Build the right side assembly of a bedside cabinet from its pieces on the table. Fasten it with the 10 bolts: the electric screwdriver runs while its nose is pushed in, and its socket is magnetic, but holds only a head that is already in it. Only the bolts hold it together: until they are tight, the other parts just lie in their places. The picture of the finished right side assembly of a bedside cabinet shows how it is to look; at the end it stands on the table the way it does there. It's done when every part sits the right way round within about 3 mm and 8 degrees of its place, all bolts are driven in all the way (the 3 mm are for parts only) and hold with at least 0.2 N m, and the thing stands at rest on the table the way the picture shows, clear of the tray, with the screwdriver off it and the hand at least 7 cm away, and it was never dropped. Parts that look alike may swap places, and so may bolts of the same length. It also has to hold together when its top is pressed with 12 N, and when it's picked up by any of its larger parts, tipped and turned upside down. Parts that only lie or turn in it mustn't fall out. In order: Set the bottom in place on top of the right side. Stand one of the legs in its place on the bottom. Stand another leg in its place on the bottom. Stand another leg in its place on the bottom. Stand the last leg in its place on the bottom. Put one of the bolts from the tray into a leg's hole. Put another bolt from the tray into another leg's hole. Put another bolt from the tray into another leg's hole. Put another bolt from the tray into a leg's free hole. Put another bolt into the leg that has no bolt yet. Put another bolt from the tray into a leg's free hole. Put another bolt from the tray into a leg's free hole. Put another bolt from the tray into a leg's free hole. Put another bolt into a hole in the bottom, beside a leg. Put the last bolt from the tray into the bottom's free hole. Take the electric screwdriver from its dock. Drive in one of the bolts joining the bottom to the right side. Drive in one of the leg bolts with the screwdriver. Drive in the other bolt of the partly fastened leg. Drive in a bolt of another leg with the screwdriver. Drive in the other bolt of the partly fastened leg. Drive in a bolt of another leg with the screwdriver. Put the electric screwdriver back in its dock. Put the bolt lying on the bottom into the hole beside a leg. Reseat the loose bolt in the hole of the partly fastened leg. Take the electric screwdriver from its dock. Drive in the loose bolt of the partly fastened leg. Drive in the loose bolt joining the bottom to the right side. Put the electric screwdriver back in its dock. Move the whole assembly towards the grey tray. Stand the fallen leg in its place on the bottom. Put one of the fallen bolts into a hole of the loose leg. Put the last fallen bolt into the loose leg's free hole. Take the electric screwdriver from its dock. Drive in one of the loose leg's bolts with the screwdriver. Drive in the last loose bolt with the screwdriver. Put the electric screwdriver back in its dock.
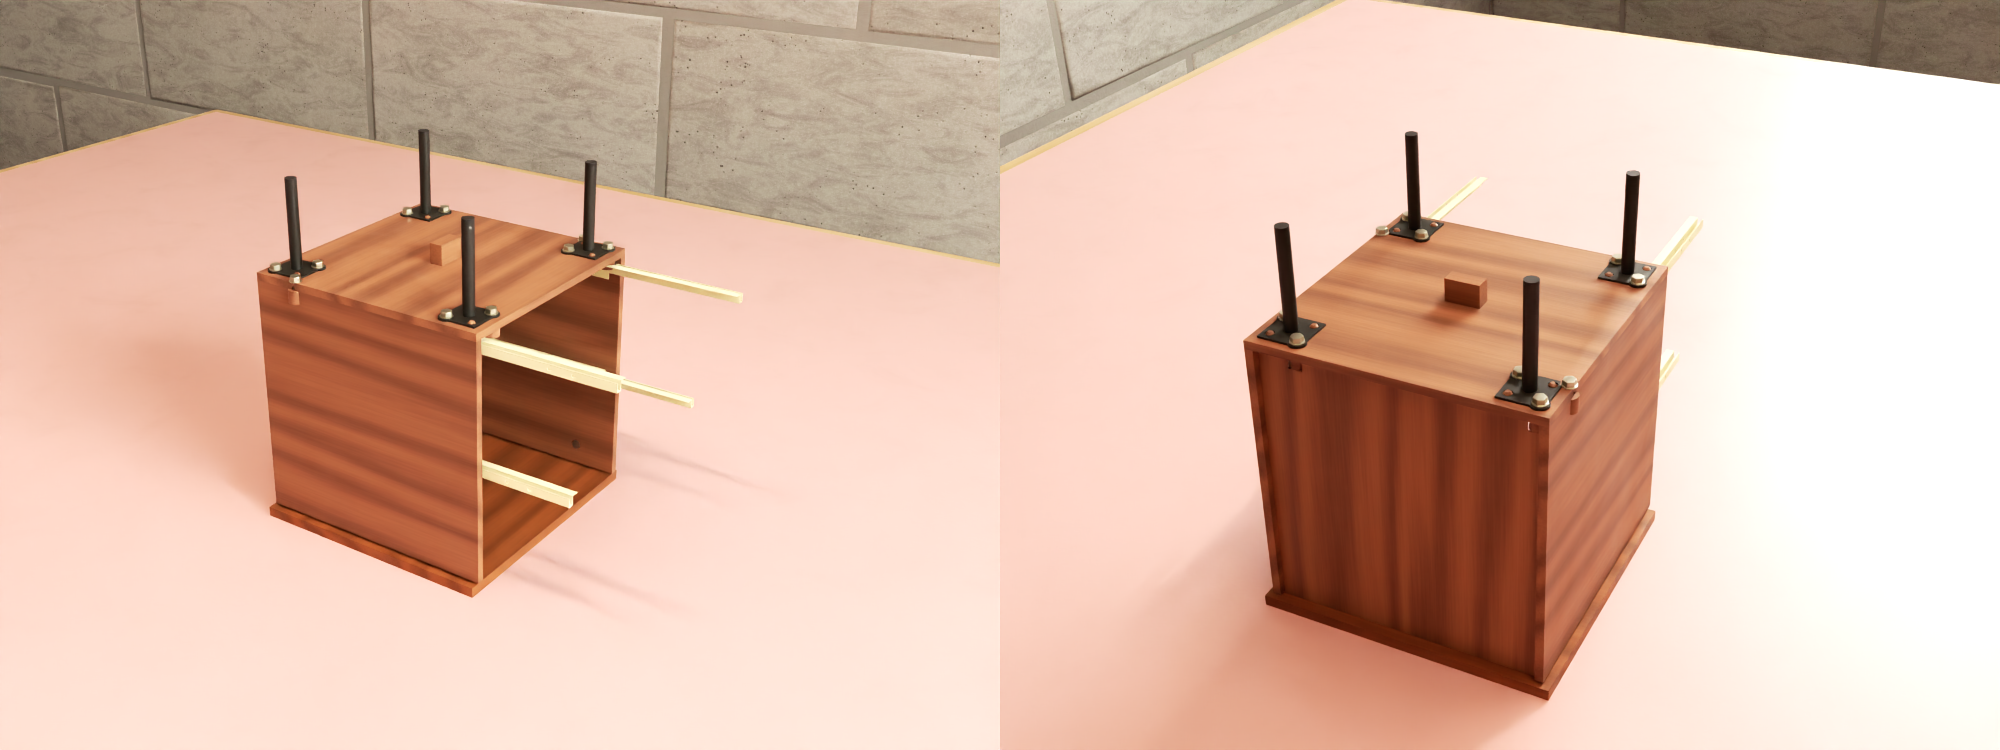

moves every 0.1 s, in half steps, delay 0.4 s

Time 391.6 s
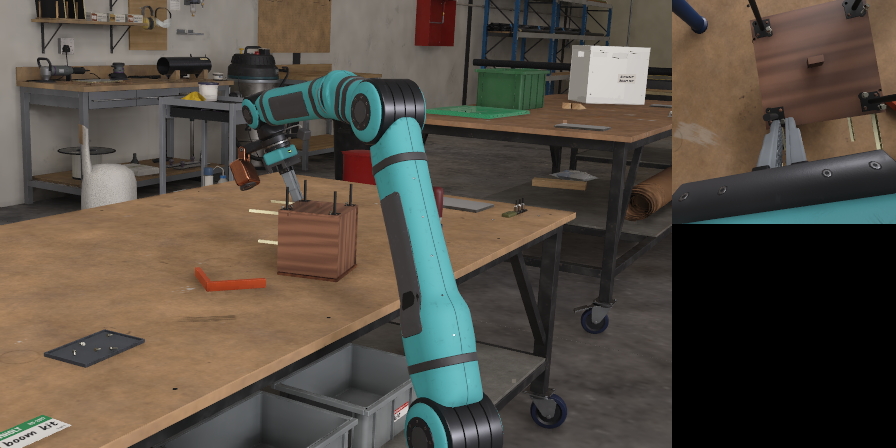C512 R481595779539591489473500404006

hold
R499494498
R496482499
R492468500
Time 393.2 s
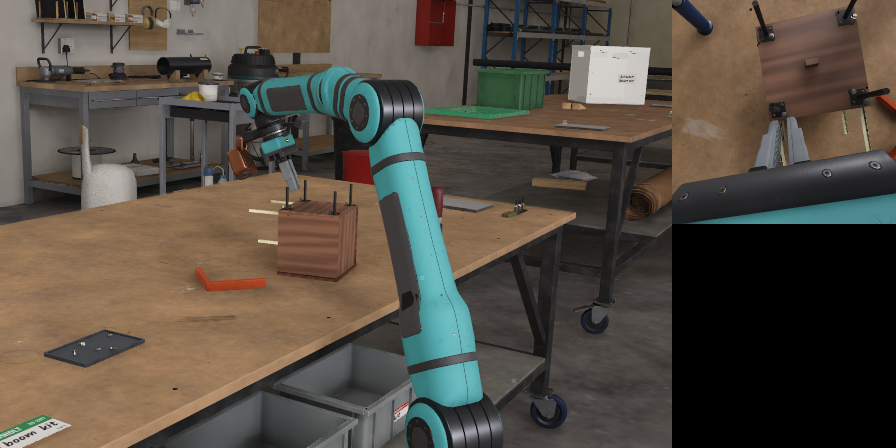C512 R479589780538592489473500404010

hold
hold
hold
hold
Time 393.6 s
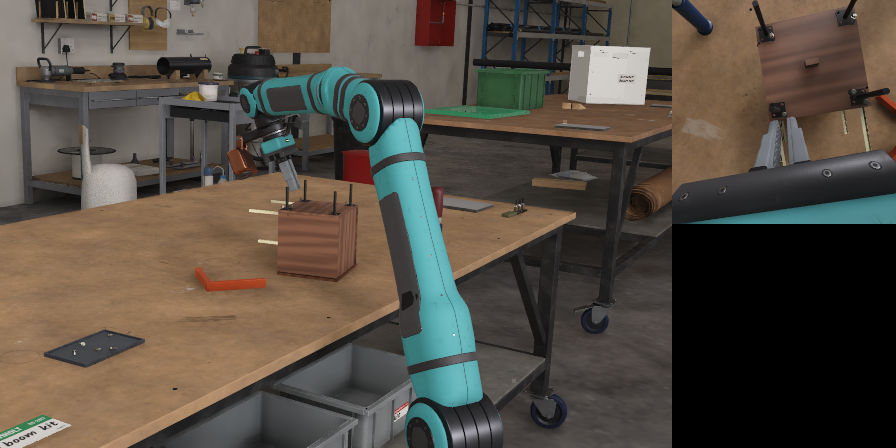C512 R479589780538592489473500404010

hold
hold
hold
hold
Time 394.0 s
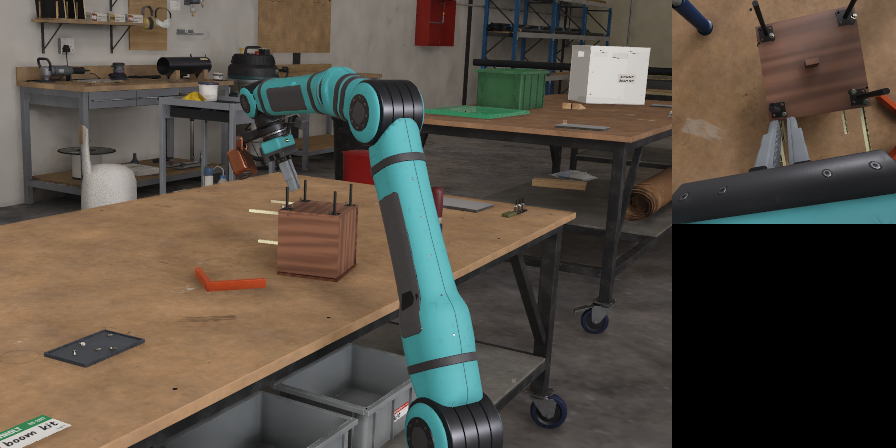C512 R479589780538592489473500404010

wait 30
R496496485498496501505
R486496464494488502500
R471496433489480505500
R456498406486472508497
R445500389482468509500
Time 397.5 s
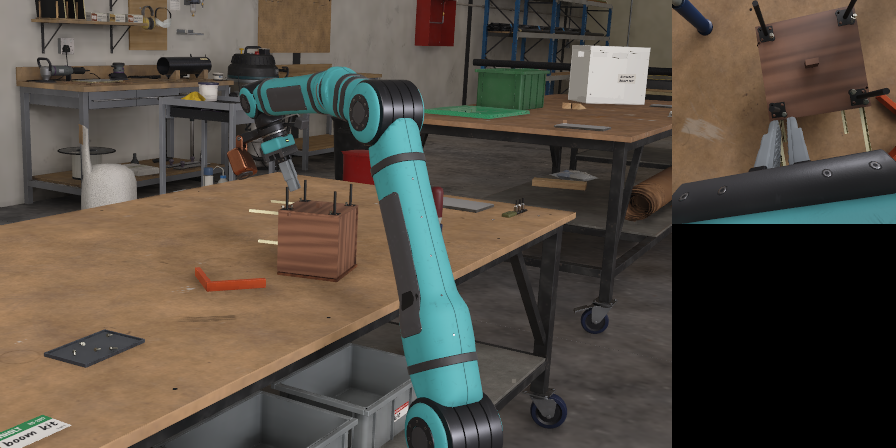C512 R479589780538592489473500404010

R440498379480464512500
R440498378478464512500
R442496379478464512500
R444498378478464512500
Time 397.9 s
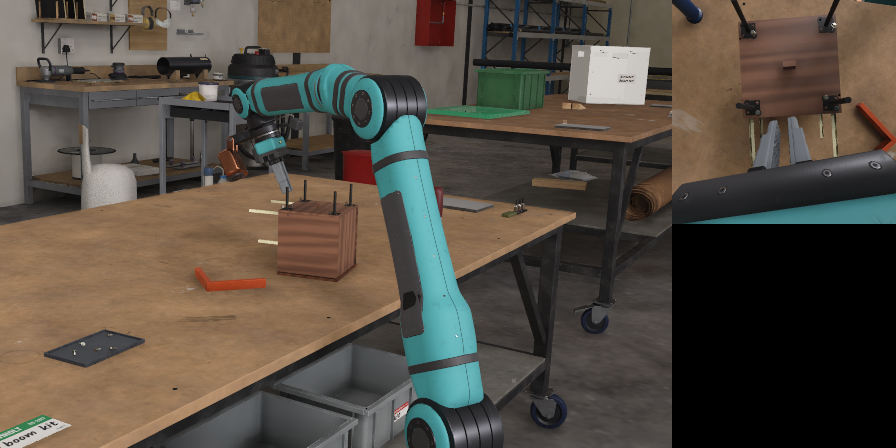C512 R474589768537592488486493401012

R444498378479464514500
R444500376479464514500
R442500377479464514500
R442504377481464513500
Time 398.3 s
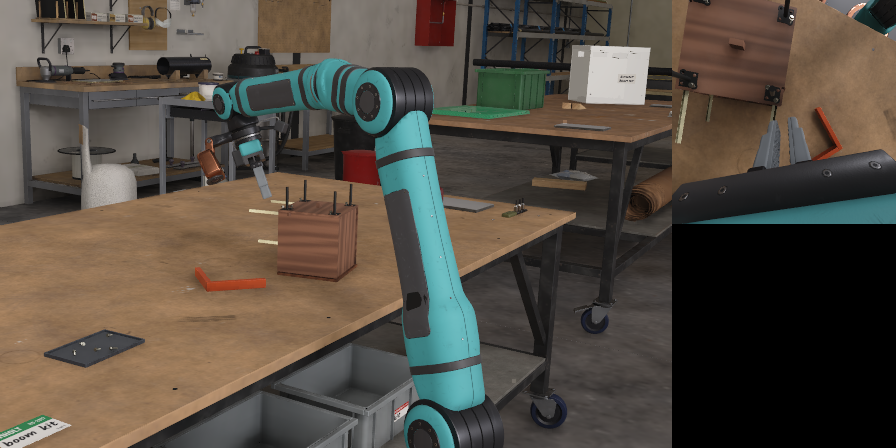C512 R463589748534593485508481402012

R442504377481464515500
R444504376481462515500
R444506376479462516500
R444512376481462515500
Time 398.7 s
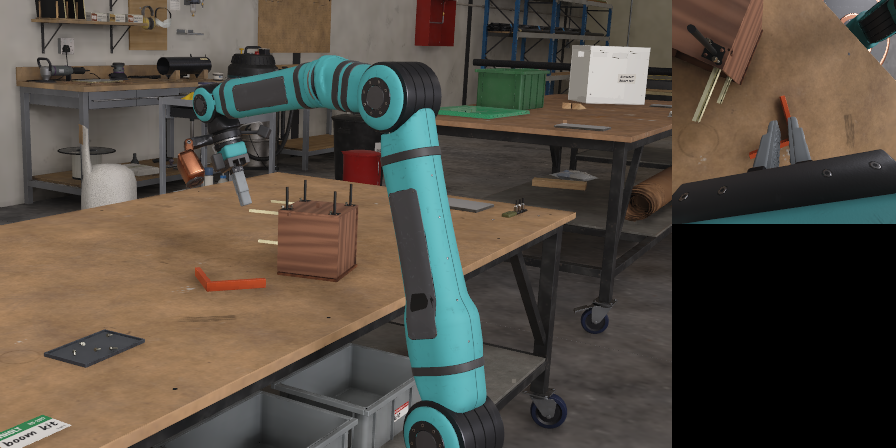C512 R453589727531593481531471410012

R444516376482464517500
R444516378482464517500
R445518382482464517500
R444522385482464517500
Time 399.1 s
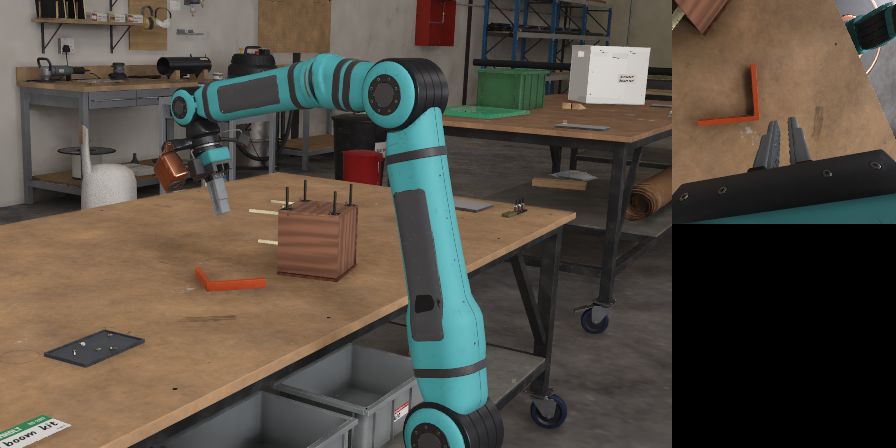C512 R443590707528593478553466423012

R444528387482464517500
R443532383482462519500
R445534380484462519500
R446534378484462519500
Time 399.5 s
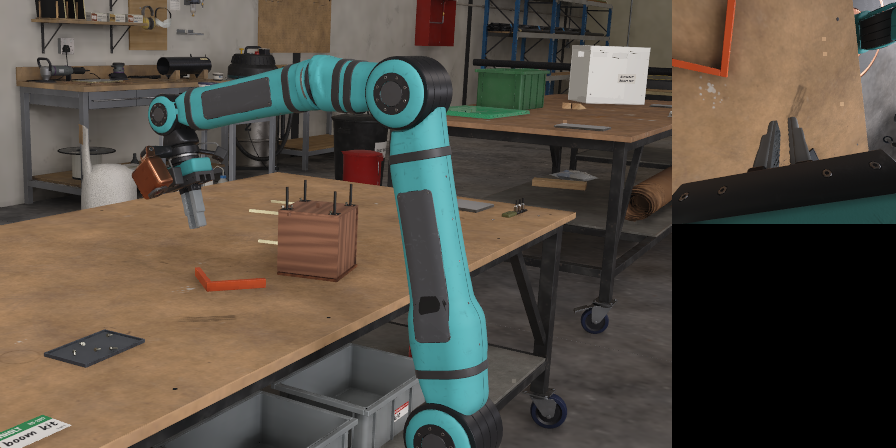C512 R433594686524594474572465440012

R445534382484464519500
R444536385485464521500
R442536387485464521500
R442536385485464521500
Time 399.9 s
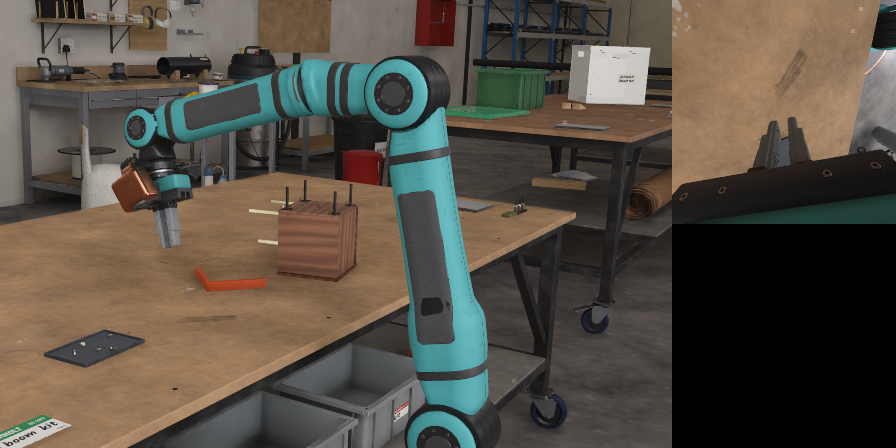C512 R423600666521593471587469462012

R442536385485464521500
R442538385485464521500
R442540385485464523500
R444540387487464522500
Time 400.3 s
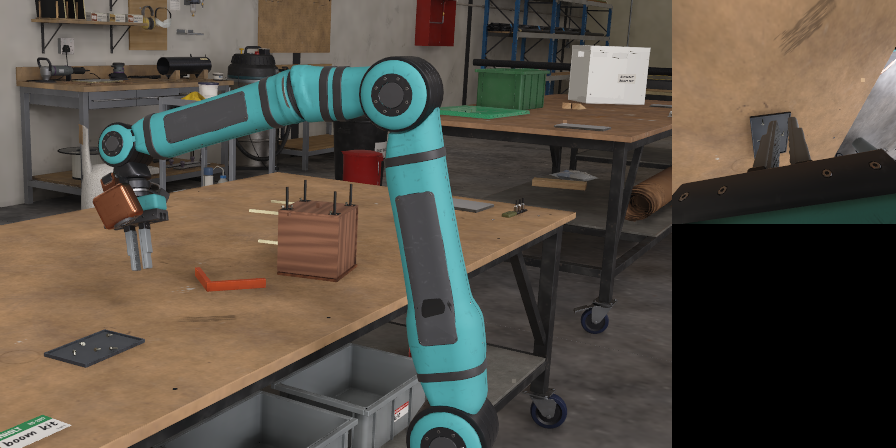C512 R413606646517593467596477484012

R447540390487466522500
R455534402489470520500
R465528425490476515500
R478514450492484510500
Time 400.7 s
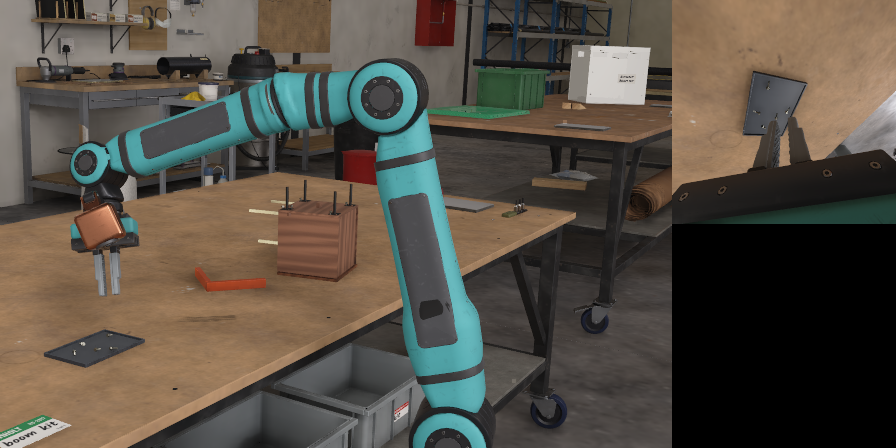C512 R403613626514592463599488507012

R491506475
R498500492
hold
hold
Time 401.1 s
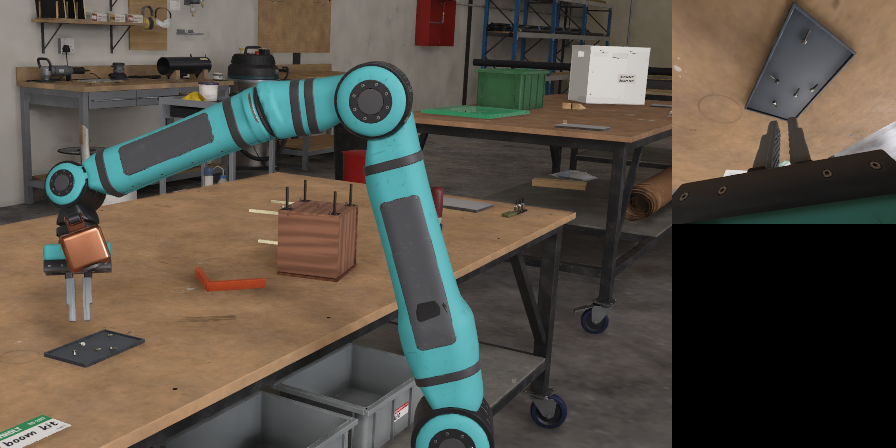C512 R395619610511591460597499525012

hold
hold
hold
hold
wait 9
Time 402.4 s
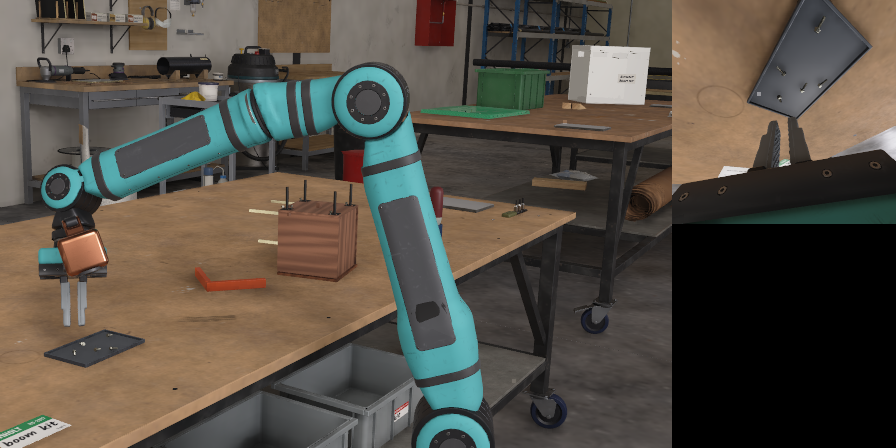C512 R394620608511591459596501527012

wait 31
R502500499496498499500
R502504499487498497500
R502514499473498493500
R501522502458500489500
R501526504448500483500
R500528506443500482500
R499522504448498485500
R501516502459498488500
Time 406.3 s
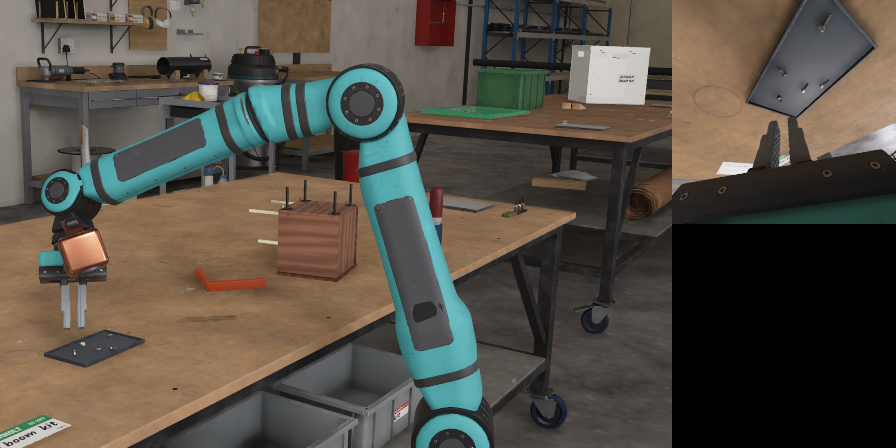C512 R394621608513586451596501528012

R502512499473500493500
R504512501486500495500
R504514501
R504512501
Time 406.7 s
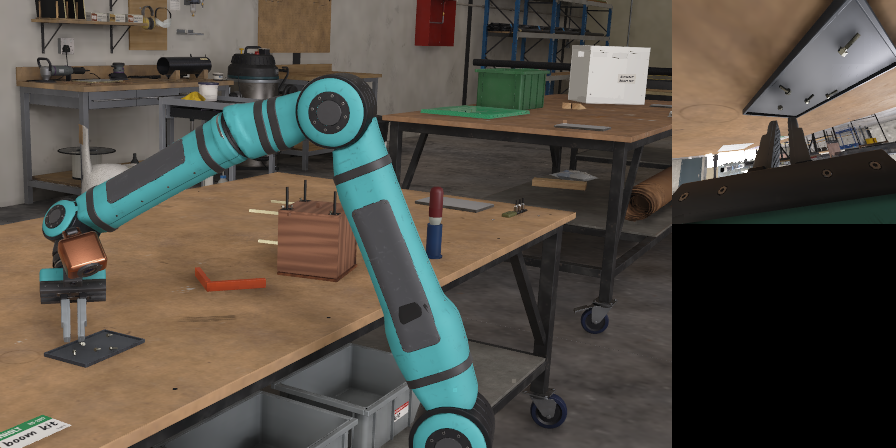C512 R394626609521565427596501528012

R502510499
R501508498
R499506498
hold
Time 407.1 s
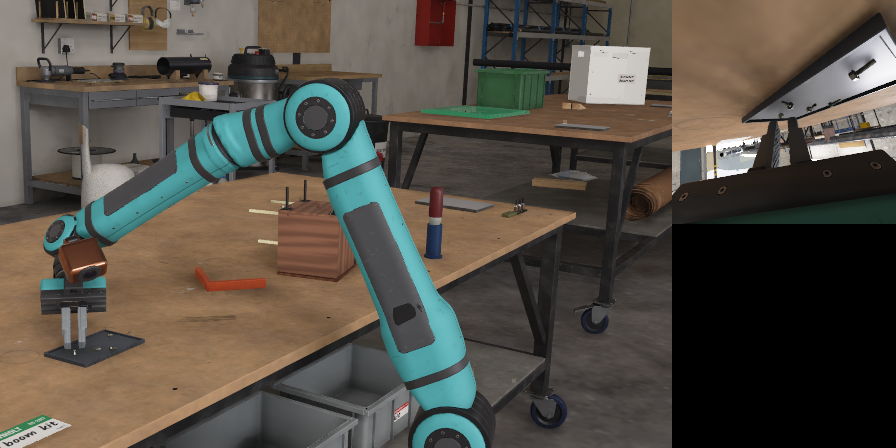C512 R394629609522558422596501528012

hold
hold
hold
hold
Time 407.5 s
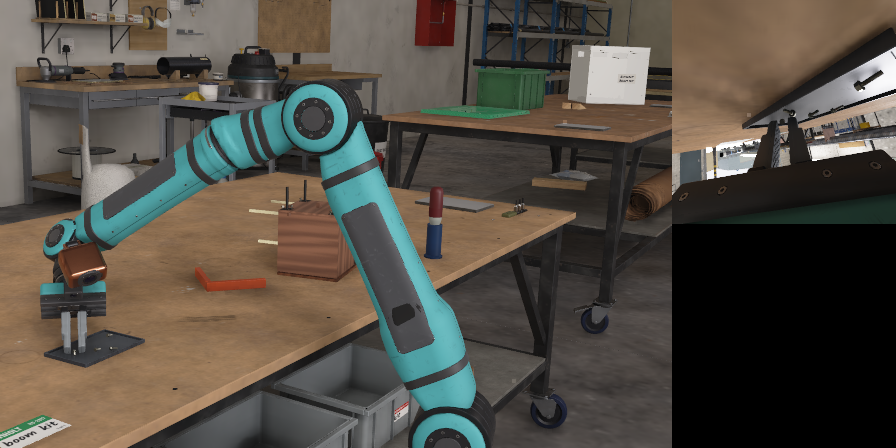C512 R394631609523558422596501528013

R502500499501500502488
hold
hold
R502500499500500500500
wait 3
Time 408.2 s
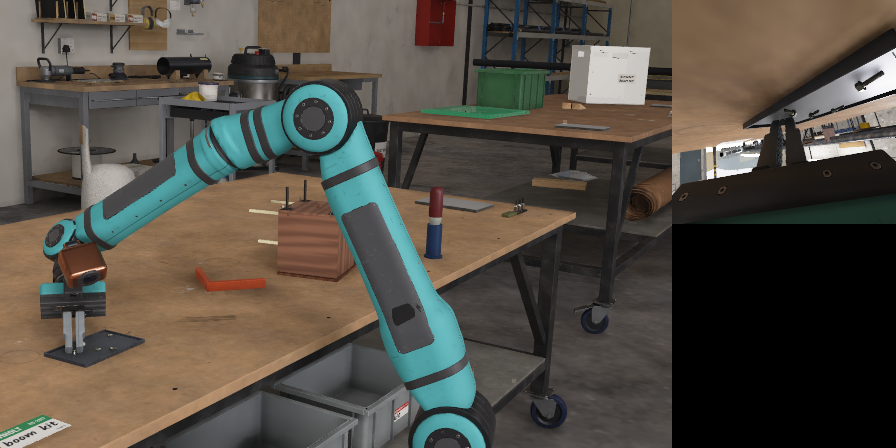C512 R394631609522558422596501528007

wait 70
R502498499
R502480501509500502500
R501452504520502505500
R506416513535510501500
R510388522546518496500
R514376536553530488500
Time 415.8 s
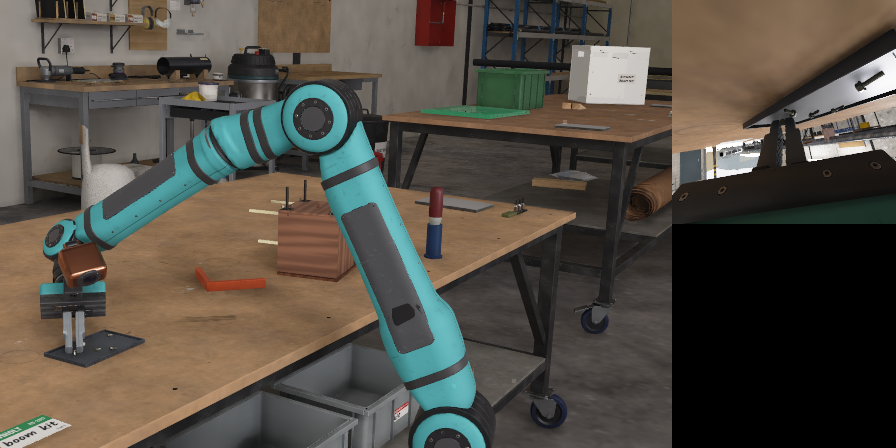C512 R394631609523558422596501528006

R516372543556538485500
R513374548555546483500
R514376550554550485500
R516376552553552488500
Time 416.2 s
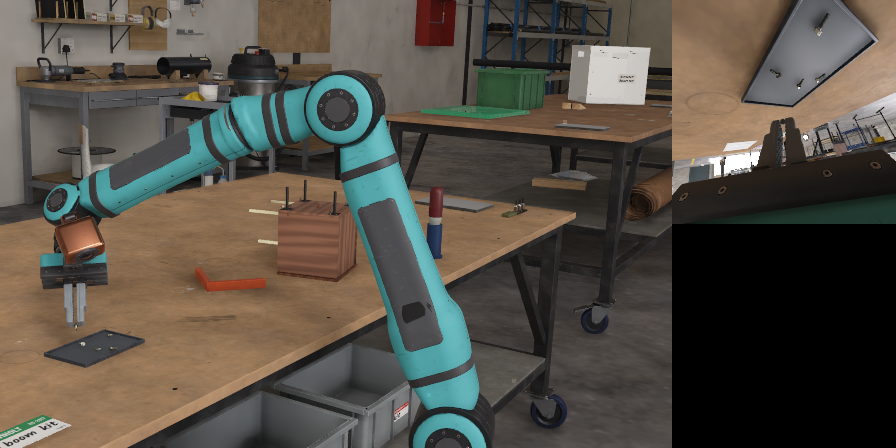C512 R395617611519573434598494521006

R521374554552554492500
R530378558548556493500
R536386565545560496500
R543398573541564497500
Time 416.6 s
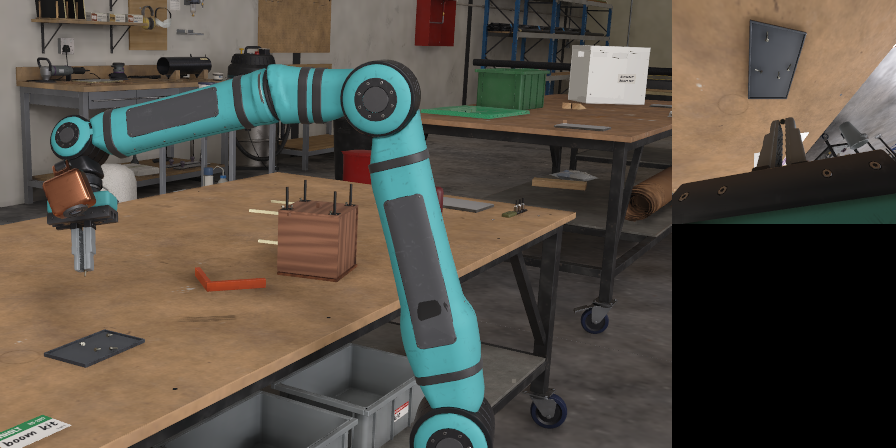C512 R397596619512589456598482490006

R545406583537566498500
R553416595531568500500
R557430605525568501500
R561446612519568501500
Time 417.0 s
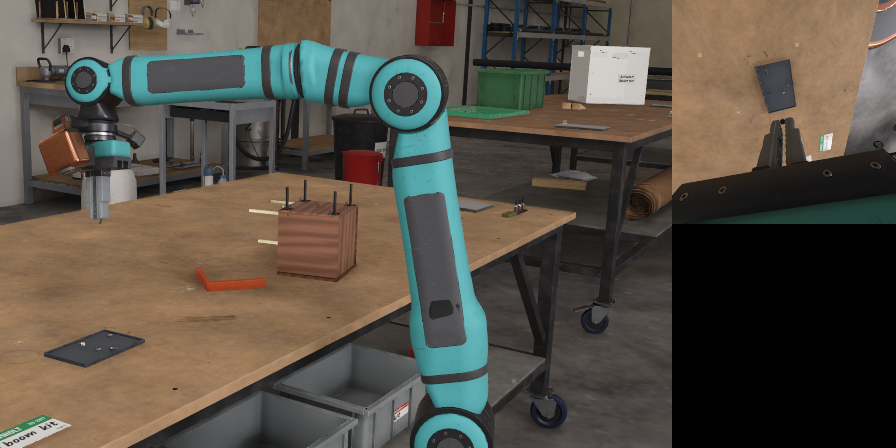C512 R401575630505598480587486453006

R562460614513566501500
R563476618508564500500
R565490619504560501500
R570498620502558499500
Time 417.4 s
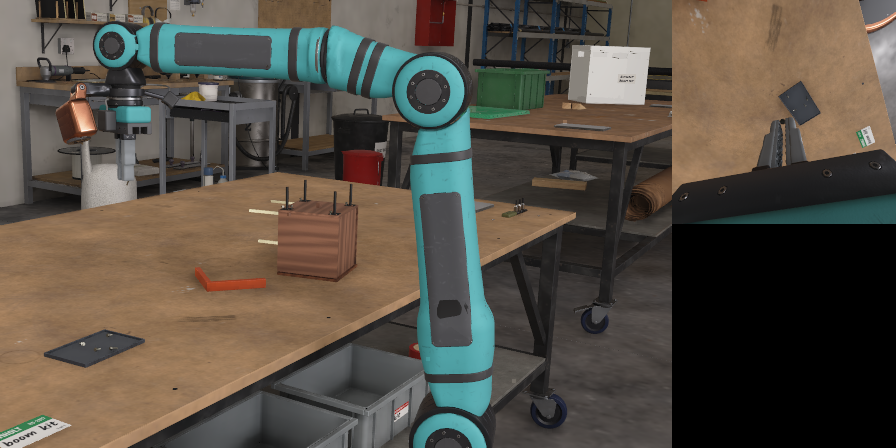C512 R410561646500600497561497421006

R576500620500558500500
R574500621500558500500
R570502622502558499500
R564502621502558499500
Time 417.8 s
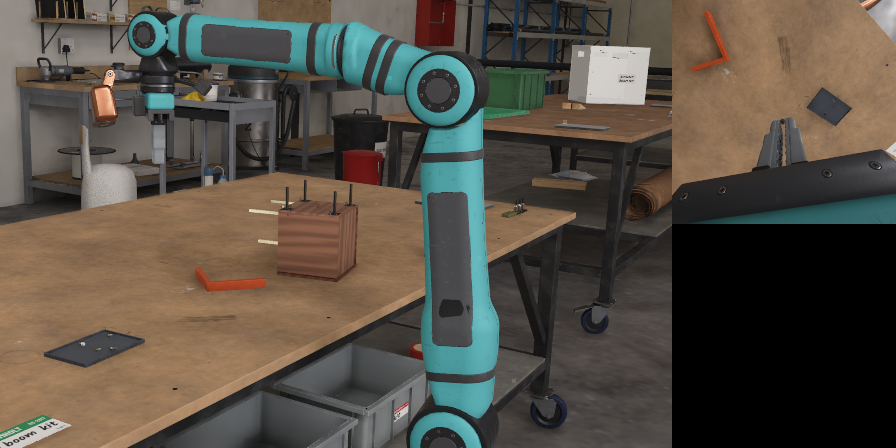C512 R421557666499600501526501404006

R562504622501558498500
R567502623500556500500
R571502624500556500500
R573502623500556500500
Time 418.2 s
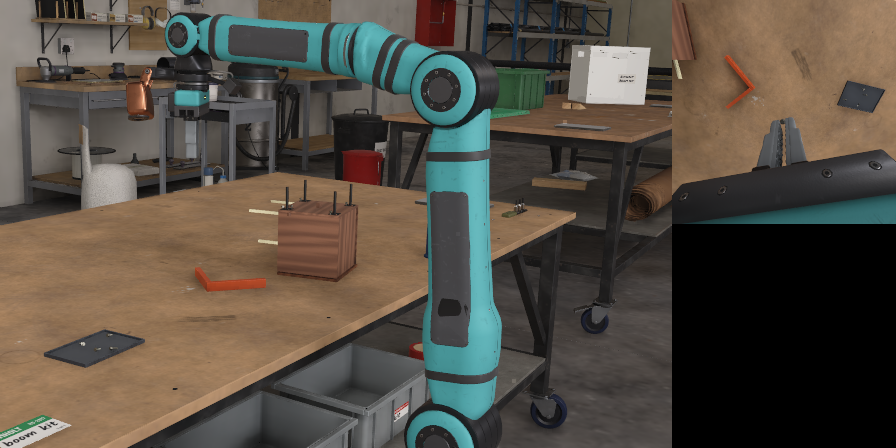C512 R433557686499600501492501400006

R572504621502558499500
R570504620501558498500
R570502620501558498500
R566498621499558498500
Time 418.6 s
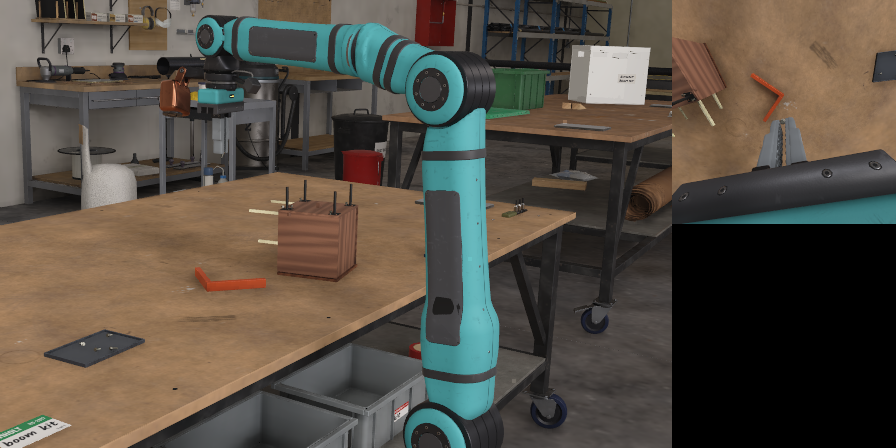C512 R445557708499600501458500409006

R562498622500558500500
R562502620500558500500
R565502617500558500500
R567506617500558500500
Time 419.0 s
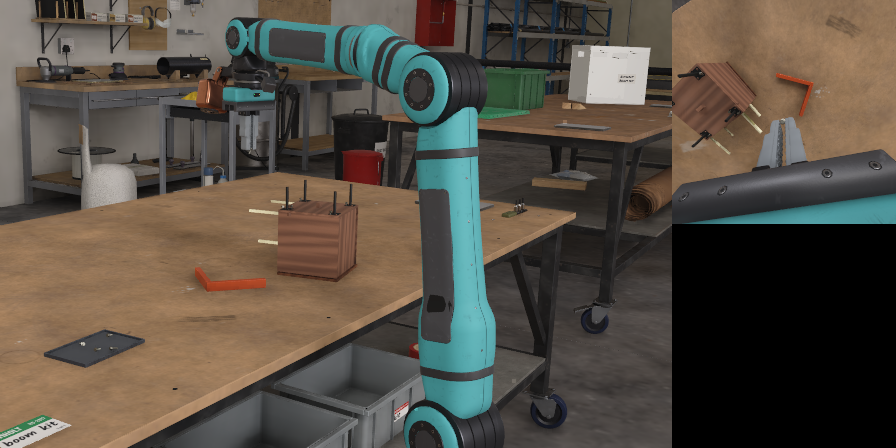C512 R457558728500600501429501429006

R568508620498558501500
R563522618492558500500
R558536613484560502500
R552560600472560503500
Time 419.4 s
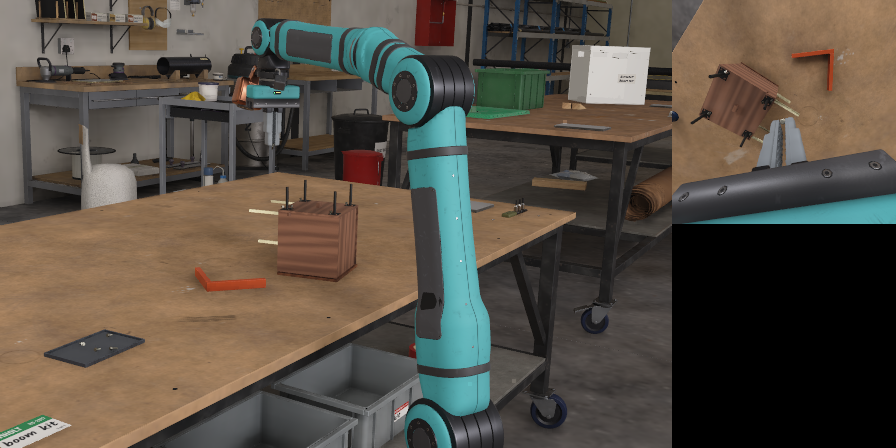C512 R468558749500600500409500458006

R548576586462560506500
R545588573456556506500
R539590560454552504500
R529590538459540503500
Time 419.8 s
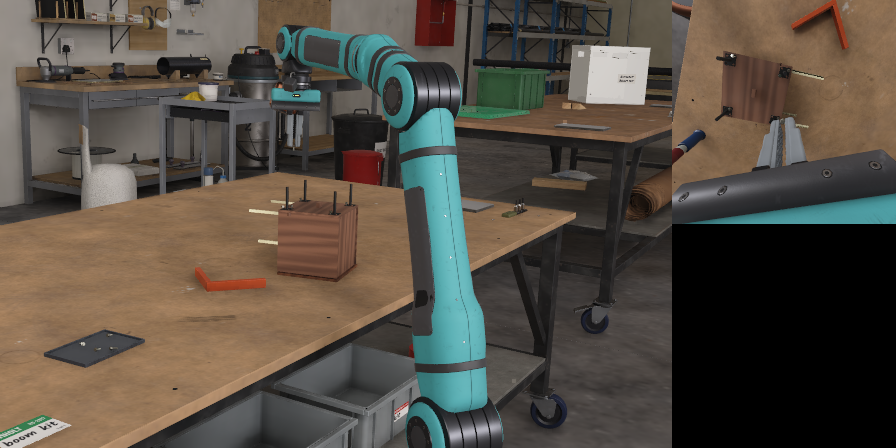C512 R479562769498600494400498493006

R515588517471528502500
R503574497484514500500
R499558488
R499536490
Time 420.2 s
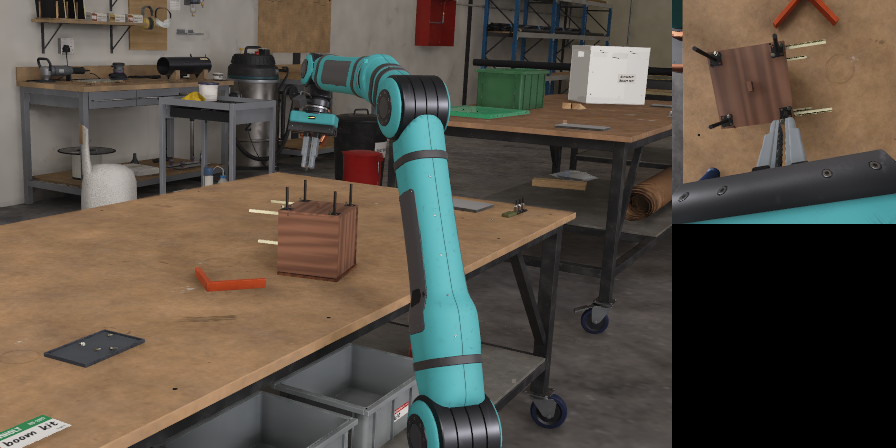C512 R487577782489595471404497527006

hold
hold
hold
hold
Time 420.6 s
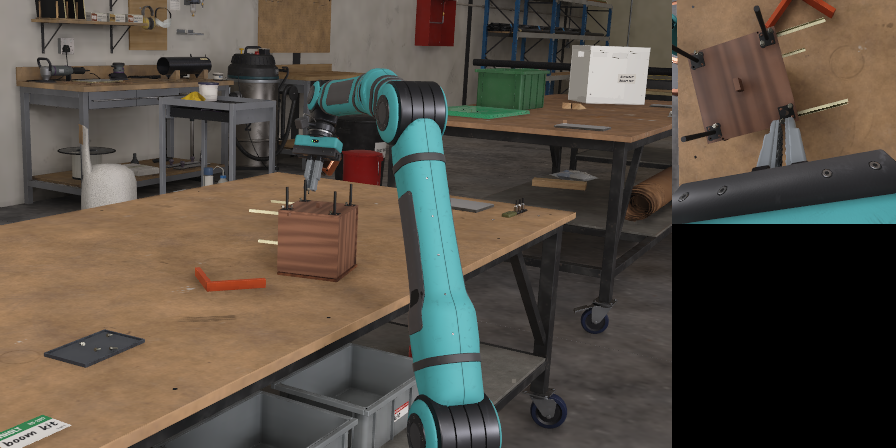C512 R488590783485591462407500536006

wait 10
R501500498500502500500
R503504497
R505506496
R505504496
R503504495
R501504496
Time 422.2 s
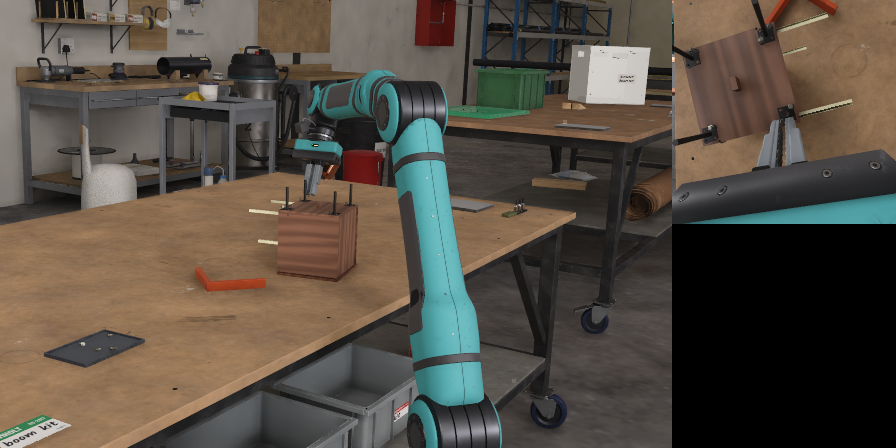C512 R488592782485591462407500536006

R501504498
R501504498
R501502498
R499504498
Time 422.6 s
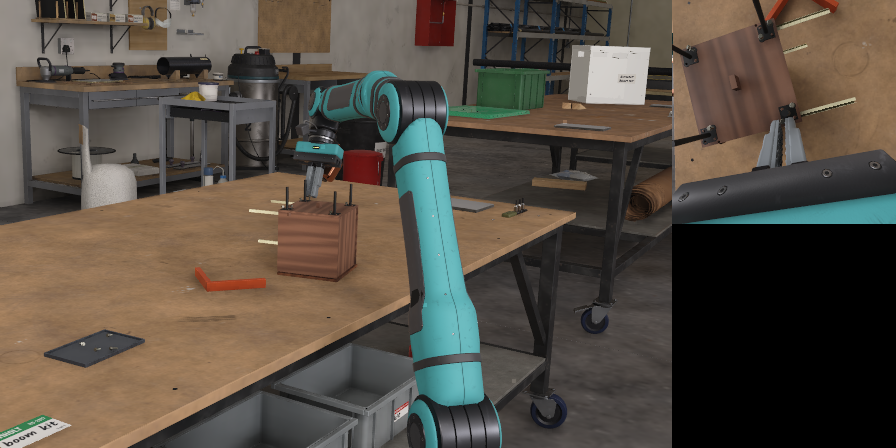C512 R488593782485591462407500537006

R499504498
R501504498
R501504498
R501498498
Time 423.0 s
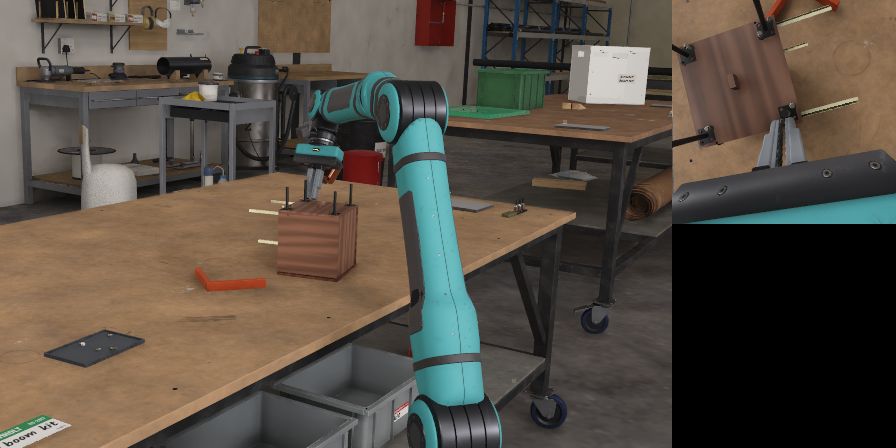C512 R488594782485591462407500537006

hold
hold
hold
hold
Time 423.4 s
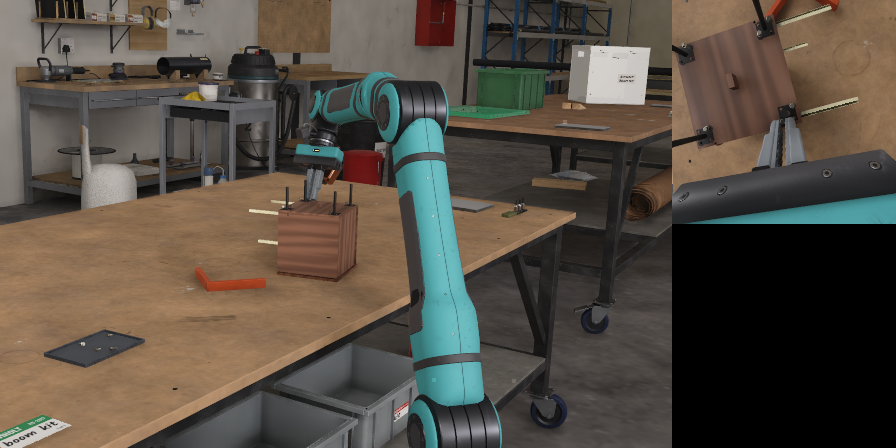C512 R488595782485591462407500537006

hold
hold
R499498498
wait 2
R501498496
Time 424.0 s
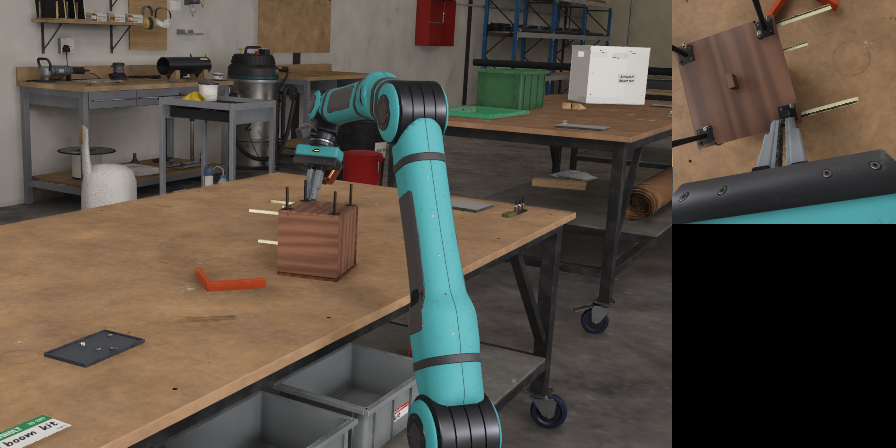C512 R488595782485591462407500537006

hold
R503500497
hold
R502500499
hold
R499502498502500499500
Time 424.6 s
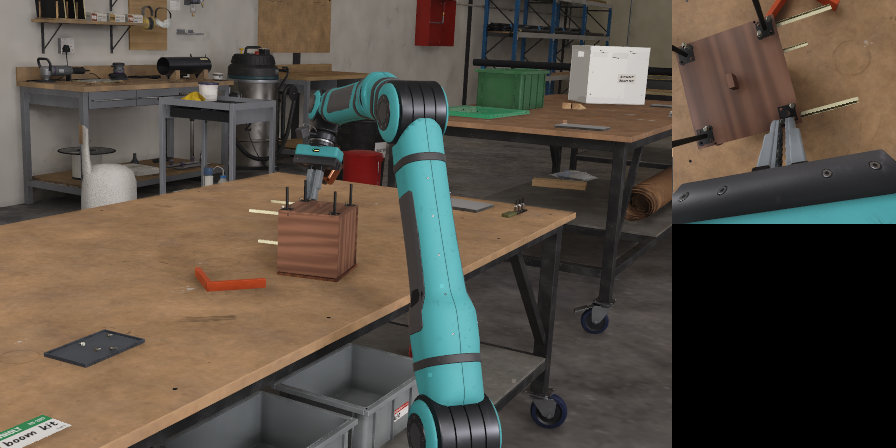C512 R488595782485591462407500537006

hold
R501504498
hold
R502502499
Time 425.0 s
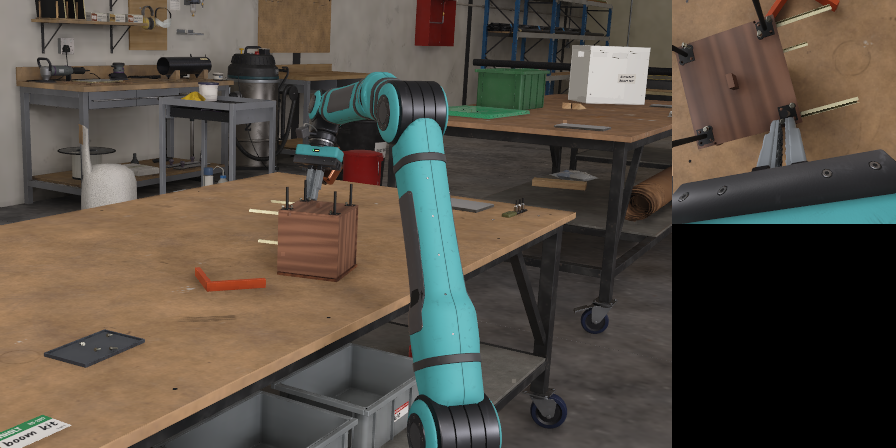C512 R488595782485591462407500537006

hold
R502500499
hold
R501500498502500499514
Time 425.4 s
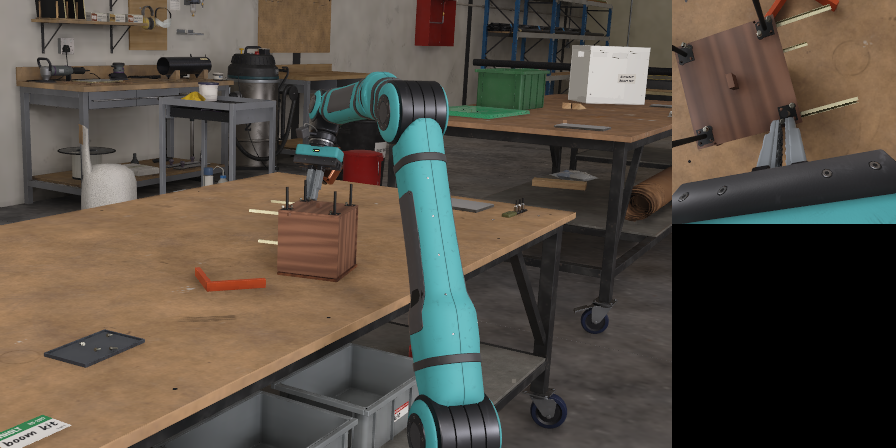C512 R488595782485591462407500537006

R501500498502500499504
hold
R499498498
R499496498500500500500
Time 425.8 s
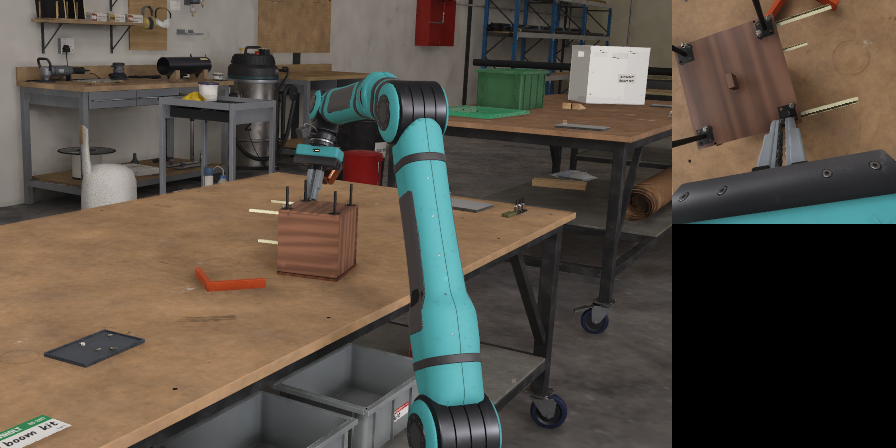C512 R488595782485591462407500537006

R501482502
R504468505
R505458509
R506460507
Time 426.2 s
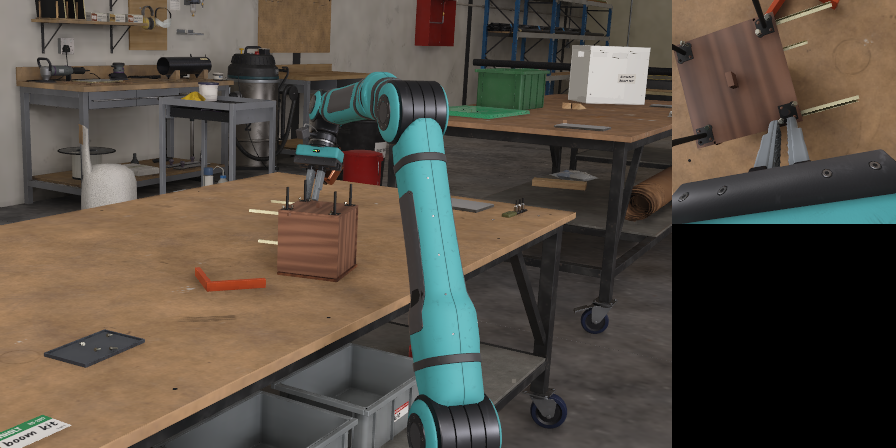C512 R488595783485592463407500537011

R504474505
hold
hold
hold
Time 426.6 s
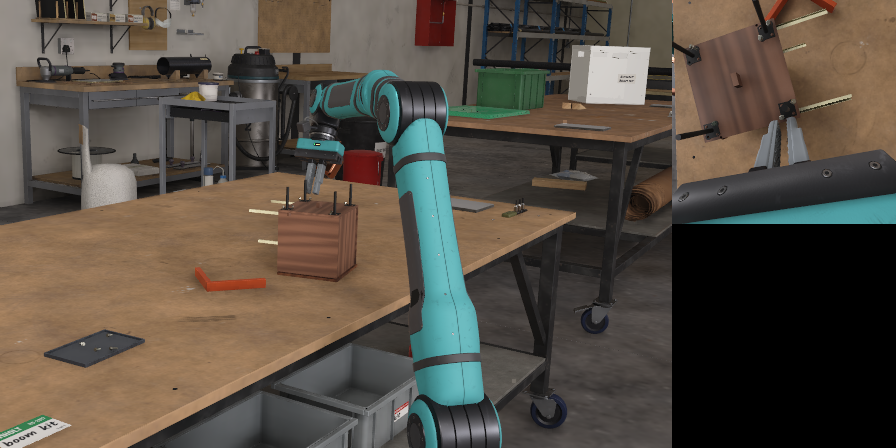C512 R489590784485592463407500537010

hold
hold
hold
hold
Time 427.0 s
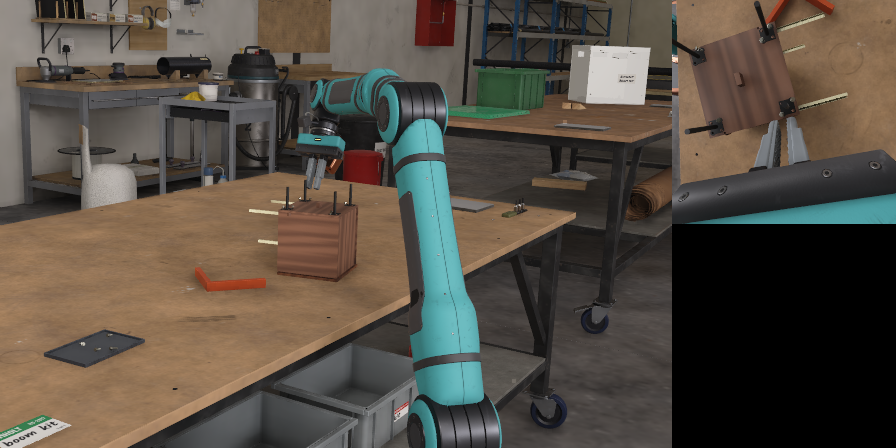C512 R489588785485592463407500537010

hold
hold
hold
hold
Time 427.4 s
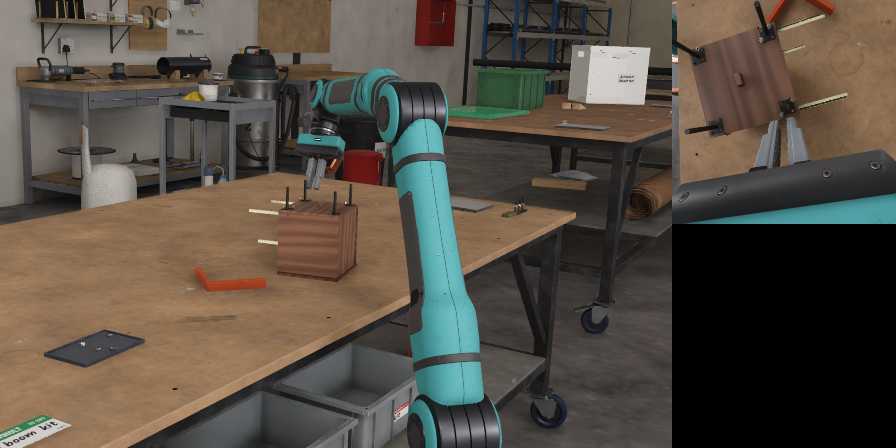C512 R489588785485592463407500537010

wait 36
R501486498502498501505
R499462496503496503500
R492434486508492506497
R475418463512486507500
R459422432515482510500
R446446407515480510500
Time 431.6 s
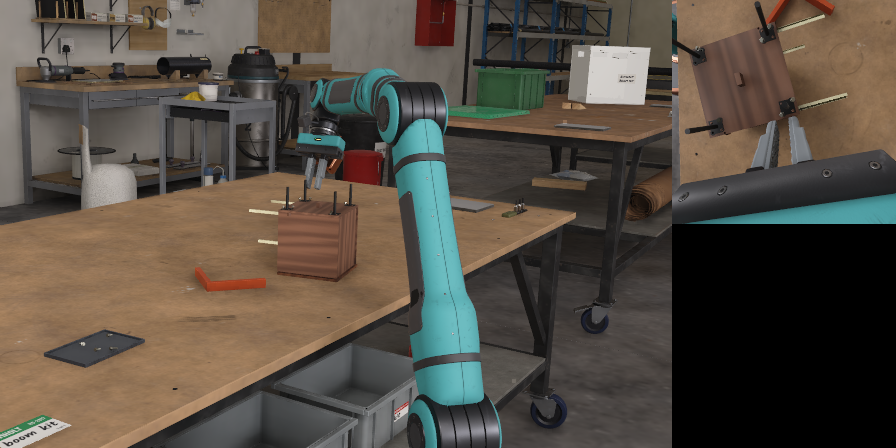C512 R489588785485592463407499537015

R440474392515482510500
R438492386515482508500
R437498382515484508500
R438500380513484509500
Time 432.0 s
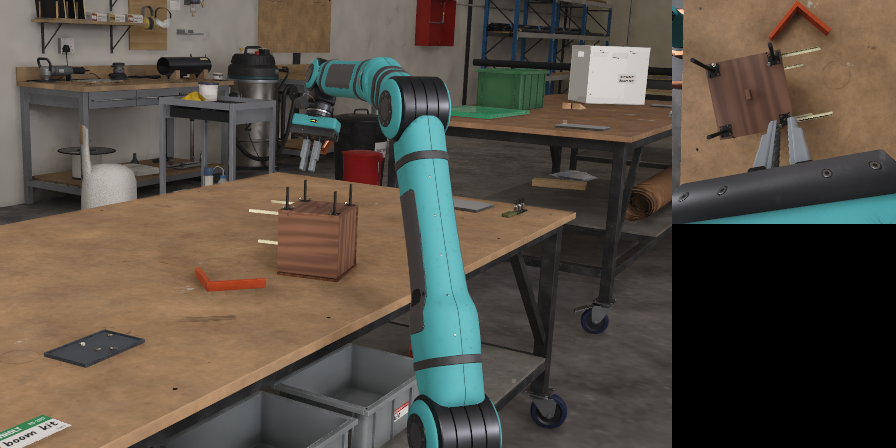C512 R484575778484593468404493528012

R438500378513484509500
R437498376513484509500
R435496377515484508500
R436496379514484507500
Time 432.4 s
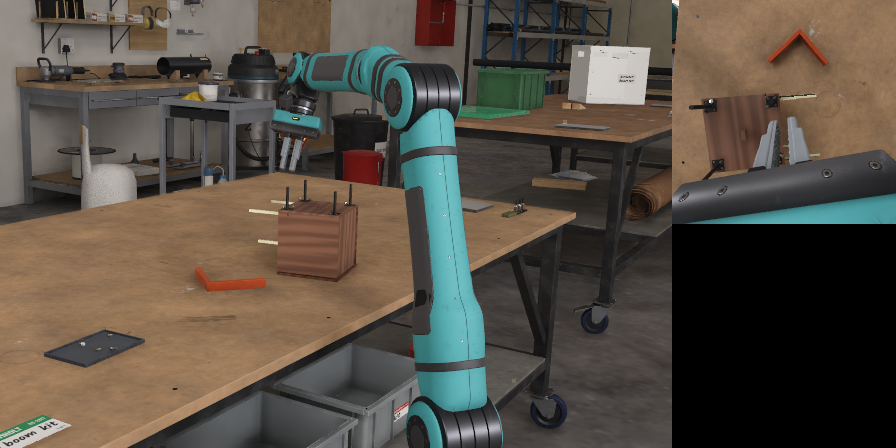C512 R473574759482595474402486517012

R435496381514482507500
R435496381514482507500
R435496381514482507500
R434498379514484507500
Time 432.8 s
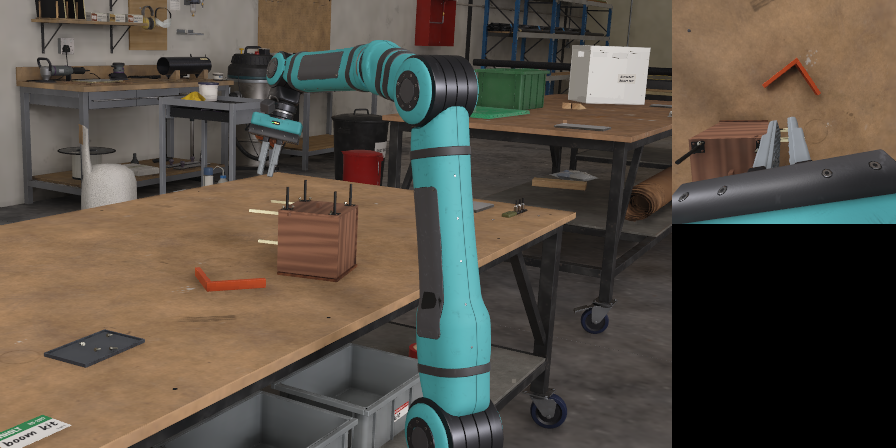C512 R462574738480596480402481506012

R436498380514484507500
R437496382514484507500
R438492386514482507500
R437496389514482507500
